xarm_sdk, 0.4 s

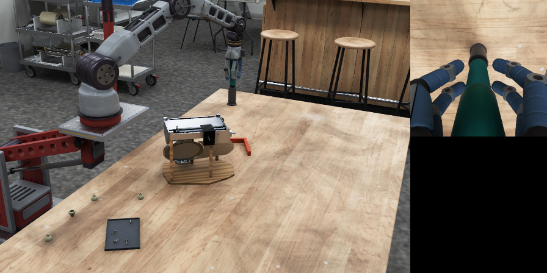R 596 664 144, 0 0 -100, 0 100 0, 38, tips 18 -27 147, 18 27 147, -18 27 147, -18 -28 147. Base. Camera 1390 -1491 825, -36 84 -40, 91 41 2
arm.set_servo_cartesian([596.5, 663.8, 144.4, 179.9, 0.1, 179.8])
arm.set_gripper_position(259)
arm.move_thumb(18.4, -27.2, 146.5)
arm.move_index(18.4, 27.3, 146.7)
arm.move_middle(-18.4, 27.4, 146.8)
arm.move_ring(-18.4, -27.6, 146.6)
base.move(0.0, 0.0, 0.0)

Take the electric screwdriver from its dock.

arm.set_servo_cartesian([596.5, 663.8, 143.9, 179.9, 0.1, 179.8])
arm.set_gripper_position(161)
arm.move_thumb(18.4, -19.0, 146.5)
arm.move_index(18.4, 19.4, 146.7)
arm.move_middle(-18.4, 18.8, 146.8)
arm.move_ring(-18.4, -19.8, 146.6)
base.move(0.0, 0.2, 0.0)
